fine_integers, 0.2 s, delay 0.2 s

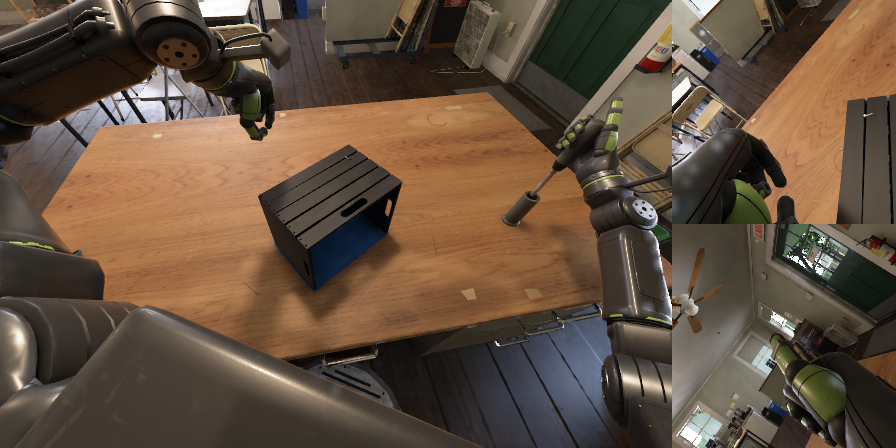R 716 -255 293, 47 86 20, 86 -50 10, 0, tips 67 95 79, 22 45 82, 5 41 77, -11 38 73, -30 50 77. L 433 290 318, 1 -1 -100, -98 -17 -1, 2, tips 18 -35 106, 18 -60 108, 6 -44 74, -10 -40 66, -21 -39 59. Base. Camera 92 26 593, 56 20 -81, 35 -94 0
71634,-25542,29317,-13590,-8993,-17729,0,6665,9468,7871,2170,4539,8206,521,4075,7704,-1104,3776,7282,-2963,4970,7655,43285,28981,31758,24042,-20195,271,212,1750,-3457,10616,1826,-5972,10806,639,-4364,7433,-960,-4025,6598,-2096,-3910,5933,0,0,0

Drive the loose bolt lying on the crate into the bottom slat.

71598,-25466,32859,-13584,-9002,-17723,0,6415,9547,7961,2173,4518,7860,519,4158,7282,-1116,3860,6953,-2937,4967,7588,43284,28965,31808,24038,-20198,271,170,1761,-3474,10693,1839,-5880,10821,578,-4380,7392,-1045,-3989,6562,-2080,-3907,5932,0,2,3
